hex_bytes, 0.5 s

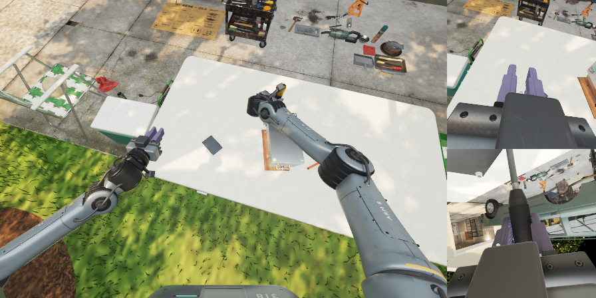R 256 667 517, 61 53 58, -69 0 73, 30. L -246 571 291, 17 42 89, 98 0 -18, 18. Base. Head 0 69. Camera 1758, 0 93 36, 100 0 0

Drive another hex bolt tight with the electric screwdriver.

812800809800800800FED800800800800800800CEA800800800800800
